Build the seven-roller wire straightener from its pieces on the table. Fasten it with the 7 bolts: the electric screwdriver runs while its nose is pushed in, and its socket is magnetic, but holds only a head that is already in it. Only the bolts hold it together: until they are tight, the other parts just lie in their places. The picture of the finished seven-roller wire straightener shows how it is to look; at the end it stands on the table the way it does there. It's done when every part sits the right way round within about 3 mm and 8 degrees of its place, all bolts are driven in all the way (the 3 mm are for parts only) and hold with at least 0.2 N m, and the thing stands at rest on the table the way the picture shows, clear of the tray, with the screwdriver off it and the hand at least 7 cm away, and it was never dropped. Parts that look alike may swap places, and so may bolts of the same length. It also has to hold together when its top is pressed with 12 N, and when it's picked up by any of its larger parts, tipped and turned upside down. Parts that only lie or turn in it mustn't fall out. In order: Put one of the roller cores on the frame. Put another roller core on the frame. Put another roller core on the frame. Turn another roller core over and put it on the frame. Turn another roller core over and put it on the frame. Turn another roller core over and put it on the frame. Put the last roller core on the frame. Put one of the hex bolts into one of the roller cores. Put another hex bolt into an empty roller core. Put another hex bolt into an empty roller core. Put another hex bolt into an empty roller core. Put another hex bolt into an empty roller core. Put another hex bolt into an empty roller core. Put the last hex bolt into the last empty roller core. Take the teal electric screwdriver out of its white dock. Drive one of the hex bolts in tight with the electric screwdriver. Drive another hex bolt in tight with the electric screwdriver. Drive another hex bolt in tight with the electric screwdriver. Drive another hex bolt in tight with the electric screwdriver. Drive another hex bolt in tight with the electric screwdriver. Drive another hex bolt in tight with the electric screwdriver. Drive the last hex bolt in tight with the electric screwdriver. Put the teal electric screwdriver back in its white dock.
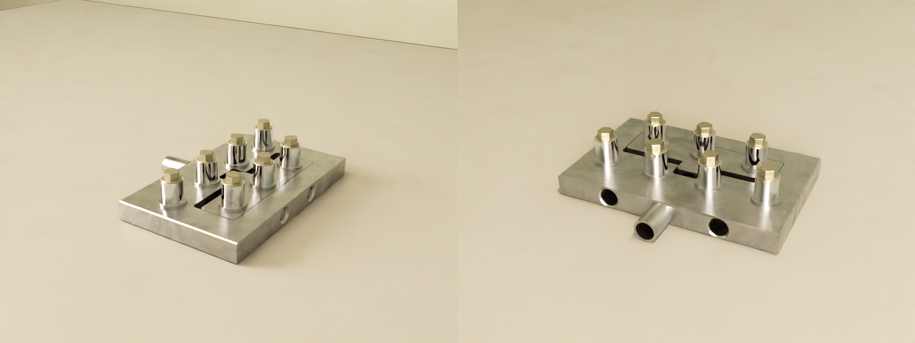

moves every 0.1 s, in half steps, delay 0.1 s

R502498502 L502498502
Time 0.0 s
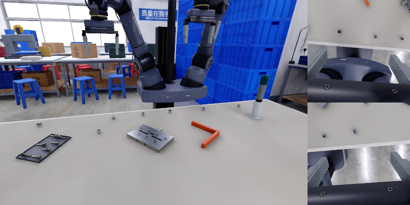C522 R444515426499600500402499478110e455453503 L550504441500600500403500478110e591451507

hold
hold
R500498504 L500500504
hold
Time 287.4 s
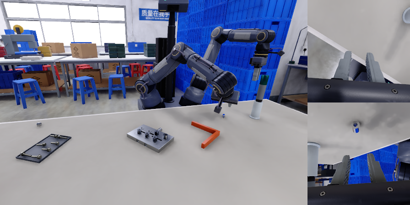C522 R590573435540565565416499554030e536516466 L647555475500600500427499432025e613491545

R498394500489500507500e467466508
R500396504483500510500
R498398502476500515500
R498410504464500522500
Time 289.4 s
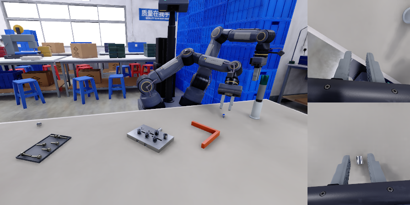C522 R591583436468579448415500553030e556525521 L647555475500600500427499432025e613491545

hold
R498500500
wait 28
R498506500
R496516500
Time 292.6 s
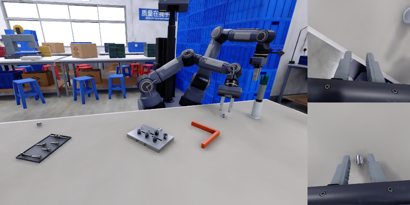C522 R591585436467579447415500553030e557527522 L647555475500600500427499432025e613491545

R496526500500502500500
R496528500
R498522498
R498514498
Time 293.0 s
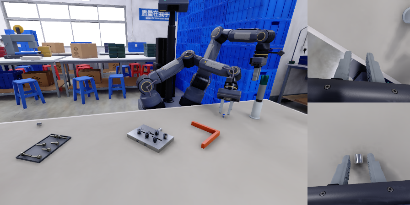C522 R591590436467579448416500554030e558529522 L647555475500600500427499432025e613491545

R498506500
hold
R498500502500500500480
hold
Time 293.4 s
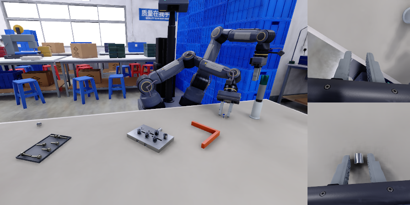C522 R591592435467579448416500554030e558530522 L647555475500600500427499432025e613491545

hold
hold
hold
hold
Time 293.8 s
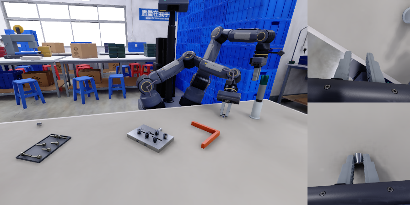C522 R591592436467578448416500554016e559530522 L647555475500600500427499432025e613491545

R498498500500500500493
hold
hold
R498498502
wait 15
R498490500e501504506
R500478500
R496466496500500498500
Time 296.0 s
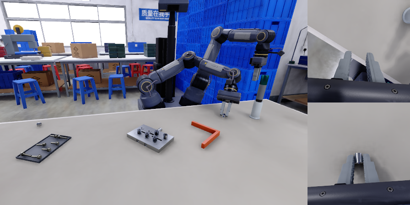C522 R591591436467578448416500554015e559530522 L647555475500600500427499432025e613491545

R485462494504502496500
R471466489509506493500
R458478487515510490500
R441488481520514486500
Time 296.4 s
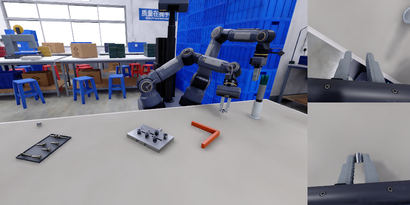C522 R587584434468582452417500556015e556525521 L647555475500600500427499432025e613491545

R425492475526516481500
R414496472529518476500
R408498468531520474500
R406500467531522472500
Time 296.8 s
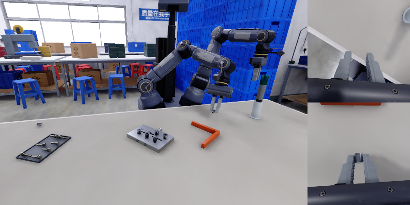C522 R572583428477593472424500566015e549513512 L647555475500600500427499432025e613491545

R403498465529520470500e439450427
R403494463527520469500
R405492463527520469500
R409492462527522469500
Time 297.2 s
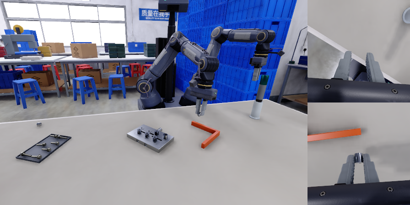C522 R552583421495600495435501576015e536502497 L647555475500600500427499432025e613491545

R413494464525520469500
R411494464524520467500
R411494462522520465500
R411492462522522463500e427502424
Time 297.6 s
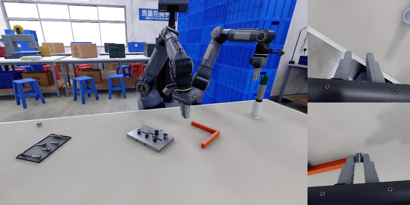C522 R534582413519598512447500585015e519496480 L647555475500600500427499432025e613491545

R413490464520522463500
R413490462518520462500
R413492458516520462500
R412494456515520460500
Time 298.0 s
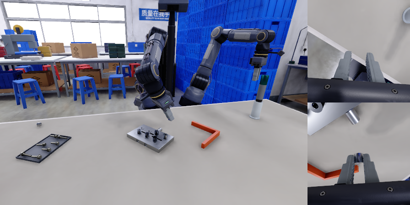C522 R516580405546586520460500592015e504498465 L647555475500600500427499432025e613491545

R412496456513520460500e429548426
R419502461512520464500
R434508469509516471500
R451508479506512479500
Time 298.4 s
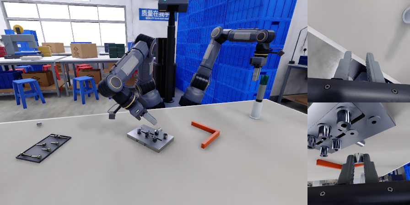C522 R499580396570569520474499596015e489506450 L647555475500600500427499432025e613491545

R466506486502508486500
R483502494
hold
R500498502500500500500
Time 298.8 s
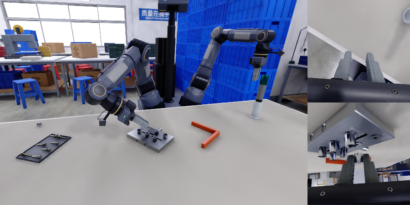C522 R492581393576562517478500598015e481512445 L647555475500600500427500432025e613491545

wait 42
R502502502
R506508501
R508516501
R506520501
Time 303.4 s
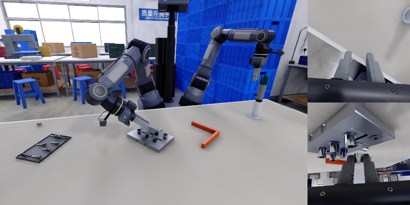C522 R493582393576562517478500598016e482512445 L647555475500600500427500432025e613491545

R504520502
R502516502
hold
R498502500
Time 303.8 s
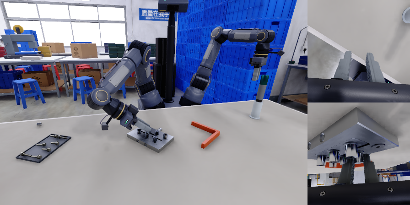C522 R494586393576562517478500598016e482513443 L647555475500600500427500432025e613491545

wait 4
R498500502500500500515
R498500502500500500511
hold
hold
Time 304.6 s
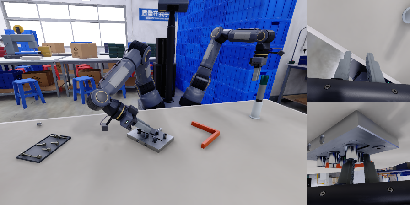C522 R494587393577562518478499598021e482514443 L647555475500600500427500432025e613491545

hold
hold
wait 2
R500498500500500500506
hold
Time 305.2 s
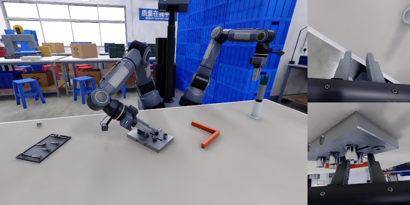C522 R494587393576562518478499598026e482514443 L647555475500600500427500432025e613491545

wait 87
R500498502
R498490502
R498476502
R498456502e503484512
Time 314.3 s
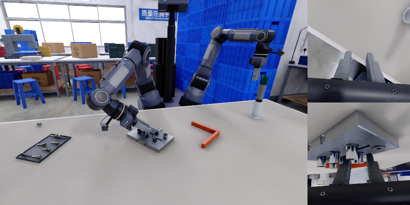C522 R494586393576562518478499598026e482514443 L647555475500600500427500432025e613491545

R500444502
R500442502
R500448502
R500464500
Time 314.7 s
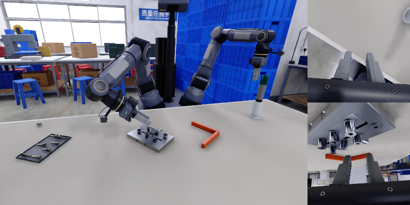C522 R494576393576562517478499598026e482510447 L647555475500600500427500432025e613491545

R500476500
hold
hold
hold
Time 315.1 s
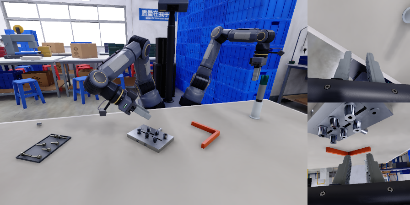C522 R494571393576562517478499598026e481508448 L647555475500600500427500432025e613491545

hold
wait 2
B501495500
B502485500
B504471500
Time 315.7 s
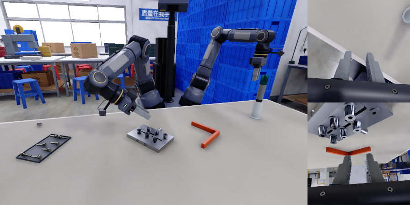C522 R493571393576562517478499598026e481508448 L646555475499600499427499432025e612491545

B506458500
B508448500
B509440501
B509437501
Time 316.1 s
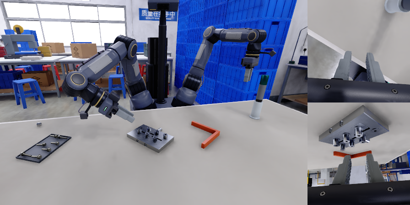C522 R476571386576562517478499598026e466508442 L629555468500600500427499432025e597491539

B508439500
B508441500
B507449500
B506459500
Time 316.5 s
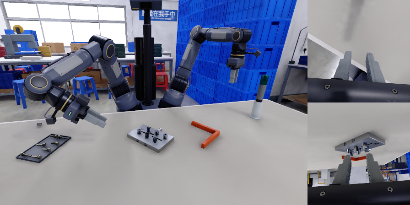C522 R452571377576562518478499598026e442508433 L605554459500600500427500432025e573491530

B504472500
B502486500
hold
hold
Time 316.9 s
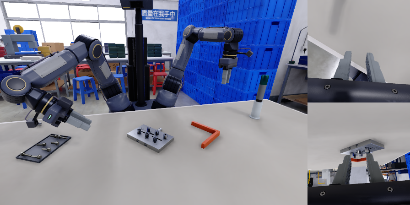C522 R443571373576562518478499598026e430508429 L596555455500600500427500432025e561491526

hold
hold
hold
hold
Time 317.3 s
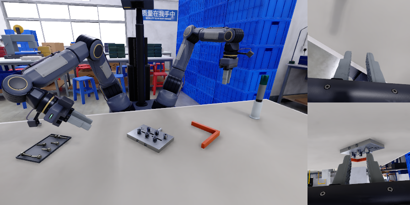C522 R443571373576562518478499598026e430508428 L596555455500600500427500432025e562491526

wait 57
R495500505498494502500
R487502510499486506500e490504497
R474504517495472513500
R461504525492458517504
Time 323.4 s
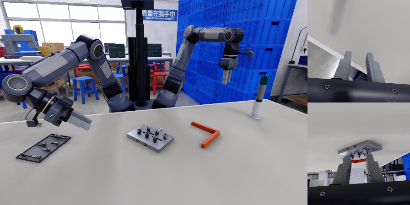C522 R442571374574564521474499596026e430508428 L596555455500600500427500432025e562491526

R451506530488448521500
R441508531487440524500
R439510531483438524500
R441512529480436522500
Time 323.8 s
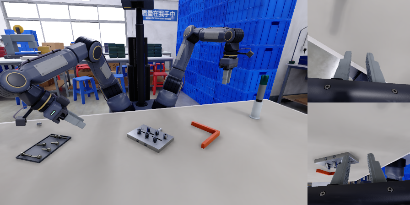C522 R432573379554575538442500582030e430510427 L596555455500600500427500432025e562491526

R441510529478436519500
R441508527476436517500
R440508525473438513500
R442508523471438511500
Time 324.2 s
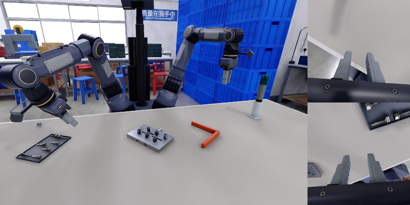C522 R420575385523587543412500548030e432506431 L596555455500600500427500432025e562491526

R444508521471438507500
R446508520470436505500
R448508518470436501500
R450506518470438498500
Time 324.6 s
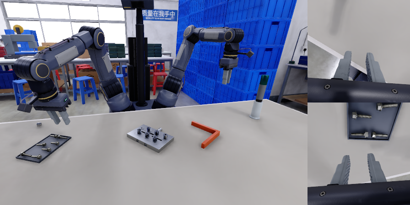C522 R408577389501596529400500504030e429497443 L596555455500600500427500432025e562491526

R450506518471438493500
R452506520473438491500
R452506520475438489500
R454504521474438485500
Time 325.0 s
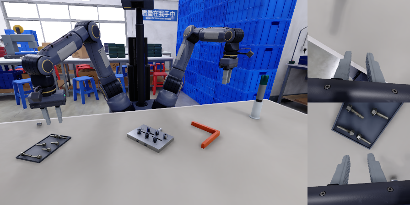C522 R398579392496600508409500459030e419491457 L596555455500600500427500432025e562491526

R456502521476438481500
R460502521480438480500
R460502523481436478500
R461502525483436476500
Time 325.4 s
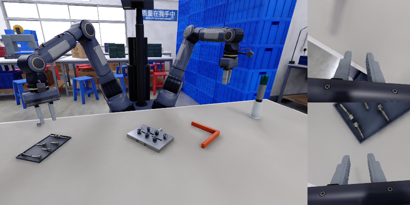C522 R389580396509599492435500424030e410490467 L596555455500600500427499432025e561491525

R459502527487436473500
R459504527491436473500
R459502527495436470500
R459502531497438470500
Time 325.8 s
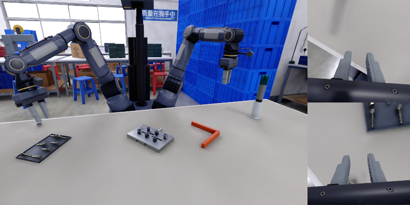C522 R380581401531595493476500403030e406493462 L596555455500600500427499432025e562491525

R458504535499436470500
R460508535503438471500e462558430
R463512530505446475500
R471514526506458481500e460548464
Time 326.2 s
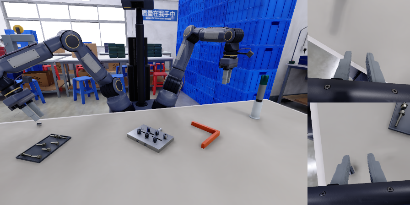C522 R372582408550586511521501402030e399503448 L596555455500600500427499432025e562491525

R482512520505470487500
R489508513503482492500e477520493
R497504506
R498500504500498500500
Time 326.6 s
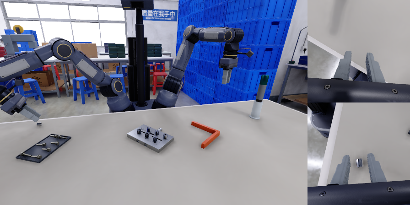C522 R367584411555579527543500410030e392510442 L596554455500600500427500432025e562491526

hold
hold
hold
hold
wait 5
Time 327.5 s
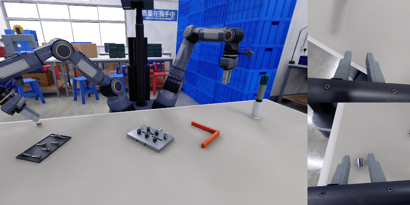C522 R367585412555579527544501410030e392511443 L596554455500600500427500432025e562491525

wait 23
R498502500
R496514498
R496524496500498500500e485514496
R496528496e480514502
R498526498
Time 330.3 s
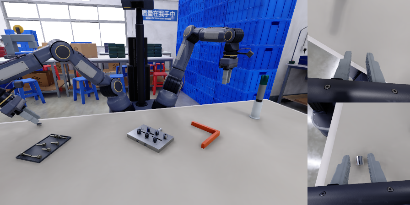C522 R367587411555579528544501410030e390512442 L596555455500600500427500432025e562491525

R500518502e487506506
R500510502
hold
hold
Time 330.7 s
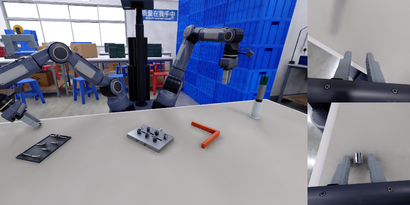C522 R366592411554579528545501411030e387514443 L596554455500600500427500432025e562491525

R502498502500500500479
hold
hold
hold
hold
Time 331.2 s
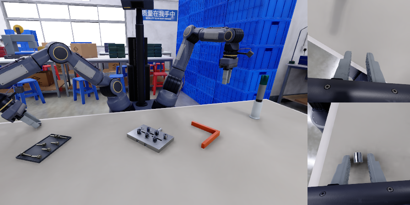C522 R366592411554579528545501411022e387514443 L596554455500600500427500432025e562491525

hold
hold
R500498502500500500493
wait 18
R500492502
R500480502
R504468502498500502500
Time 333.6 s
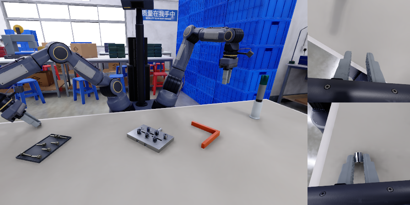C522 R366591411555579528545501410016e387514443 L596554455500600500427500432025e562491525

R510462503498498504500
R525464503495494507500
R540474499493488513500
R556484498490484519500
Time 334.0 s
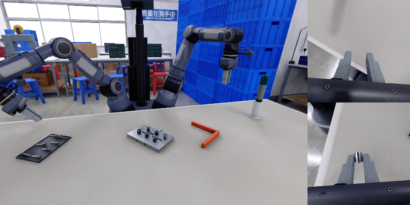C522 R370584411551582527547500412016e390509446 L596554455500600500427500432025e562491525

R570492498485480524500
R582496498481478526500
R588498496477476529500
R592500493475474529500
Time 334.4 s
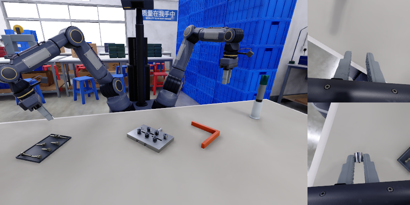C522 R385583410531592524559501420016e400498456 L596555455500600500427500432025e562491525

R596500493475474529500
R598496493473474527500
R598492493473476525500
R598492493471476524500
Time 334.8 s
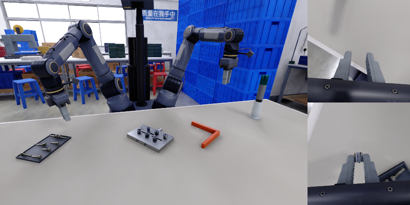C522 R405583408508599509574500432016e405491471 L596555455500600500427500432025e562491525

R599496488470474522500
R601496488468474520500
R603496488468474520500
R602494490468474518500
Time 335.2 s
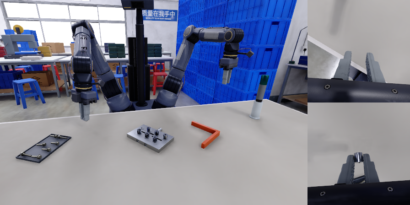C522 R427582405492599487585500447016e406489478 L596555455500600500427500432025e562491525

R602494492468474516500
R600492494465474514500
R600492492465474512500
R602492492463474510500
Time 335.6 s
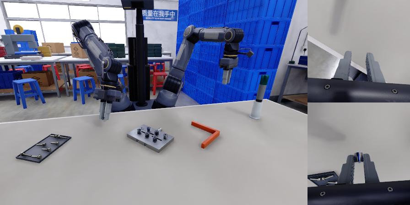C522 R448580403485591462593500464016e408489475 L596555455500600500427500432025e562491525

R606492490463474510500
R604492490463476508500
R606492490462476506500
R598496491466476504500
